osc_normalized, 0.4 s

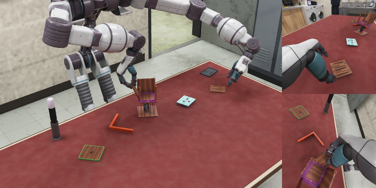R 493 -76 188, 21 30 -93, -50 -78 -37, 0, tips 21 48 153, 33 68 154, 9 68 154. L 681 531 76, -38 -32 -87, -65 76 1, 55, tips 21 -6 153, 21 -110 155, 8 -54 93. Base. Camera 1909 -1137 1180, -67 53 -51, 63 78 -2

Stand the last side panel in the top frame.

[0.007, 0.009, -0.020, 0.000, 0.000, 0.000, 1.00, 0.000, 0.000, 0.000, -0.002, -0.006, -0.006, 0.000, 0.000, 0.000, 0.000, 0.000, 0.000, 0.000, 0.000, 0.000, 0.07, 0.000, 0.000, 0.000, 0.000, 0.000, 0.000, 0.000, 0.000, 0.000, 0.000, 0.000, 0.000]
